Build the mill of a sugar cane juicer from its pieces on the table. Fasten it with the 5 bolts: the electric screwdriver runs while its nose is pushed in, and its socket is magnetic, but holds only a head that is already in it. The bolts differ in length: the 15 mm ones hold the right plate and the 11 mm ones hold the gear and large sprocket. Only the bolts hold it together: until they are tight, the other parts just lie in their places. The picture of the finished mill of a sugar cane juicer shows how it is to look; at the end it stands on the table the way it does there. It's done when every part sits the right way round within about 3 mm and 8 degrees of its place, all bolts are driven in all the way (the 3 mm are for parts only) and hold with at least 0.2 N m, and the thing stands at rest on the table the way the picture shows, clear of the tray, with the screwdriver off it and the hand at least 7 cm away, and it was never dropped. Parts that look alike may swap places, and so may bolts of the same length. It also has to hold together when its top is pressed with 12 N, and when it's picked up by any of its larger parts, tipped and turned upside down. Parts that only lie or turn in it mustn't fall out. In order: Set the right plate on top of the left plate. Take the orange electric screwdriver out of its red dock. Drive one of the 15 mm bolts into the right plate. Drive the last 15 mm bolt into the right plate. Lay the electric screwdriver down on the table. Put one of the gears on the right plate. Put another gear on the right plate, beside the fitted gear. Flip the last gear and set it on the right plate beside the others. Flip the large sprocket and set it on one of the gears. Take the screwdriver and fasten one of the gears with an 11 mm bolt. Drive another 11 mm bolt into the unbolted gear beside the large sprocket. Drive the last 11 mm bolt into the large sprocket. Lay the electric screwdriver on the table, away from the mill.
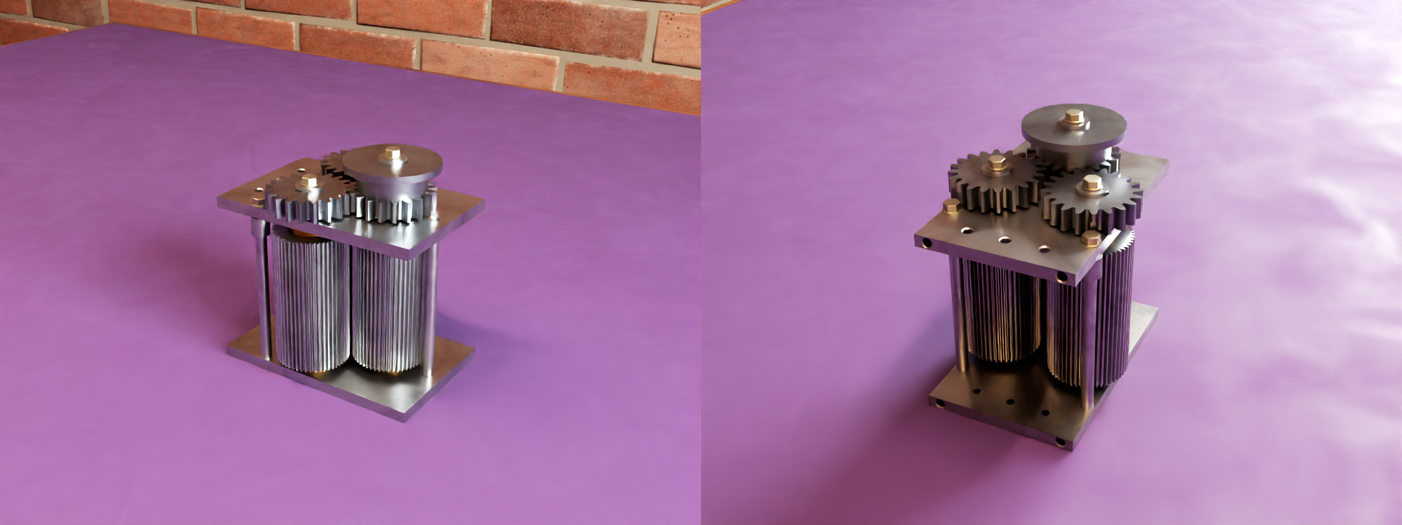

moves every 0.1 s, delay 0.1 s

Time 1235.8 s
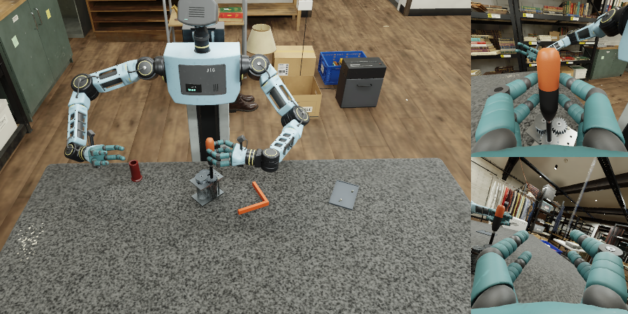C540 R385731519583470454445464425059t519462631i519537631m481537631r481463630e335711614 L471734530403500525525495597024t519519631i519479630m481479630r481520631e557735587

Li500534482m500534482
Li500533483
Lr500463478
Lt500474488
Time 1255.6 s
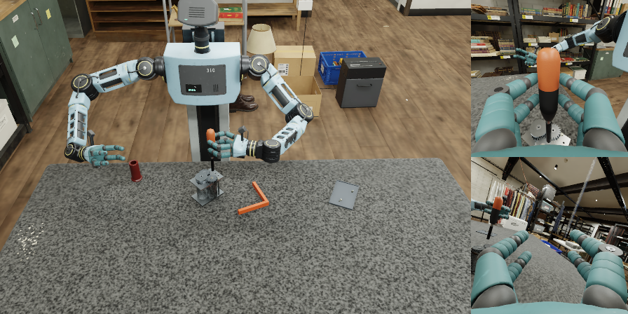C540 R385731519583470454445464425059t519462631i519537631m481537631r481463630e335711614 L472726534403500525525495597025t518519631i519478630m481479631r481519630e562733589

Lt500477490i501536480m501537480r501464477
Li501536481m501537480r501464477
Li501536481m501537480r501464477
Li501536481m501537480r501464477
Li501536481m501537480r501464477
Li501536481m501537480r501464477
Li501536481m501537480r501464477
Li501536481m501537480r501464477
Li501536481m501537480r501464477
Li501536481m501537480r501464477
Li501536481m501537480r501464477
Li501536481m501537480r501464477
Li501536481m501537480
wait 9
L501497501
L500494501
L502490503498500500500
L505486506495500500500
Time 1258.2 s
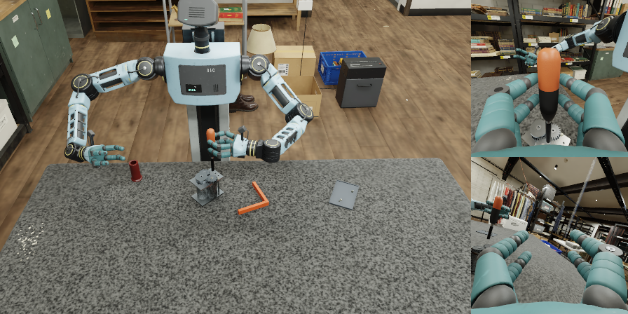C540 R385731519583470454445464425059t519462631i519537631m481537631r481463630e335711614 L472725534403500525525495597025t518519631i519479630m481479631r481519630e562733589

L510487510491501500500
L514490513486501499500
L518496515482502498500
L522501516480502497500
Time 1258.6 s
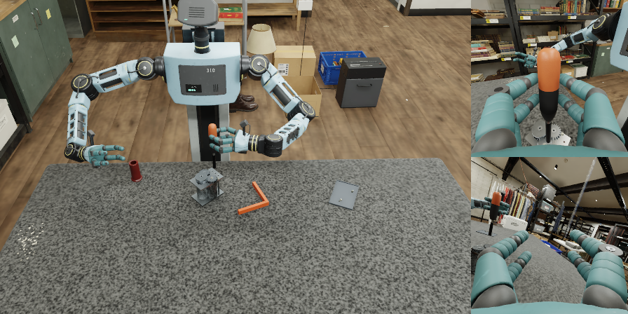C540 R385731519583470454445464425059t519462631i519537631m481537631r481463630e335711614 L475722536403503525525503597025t518519631i519479630m481479631r481519630e564731590

L524506517478503496500
L525509518478504495500e517489515
L526512518478505494500
L528513517478506493500
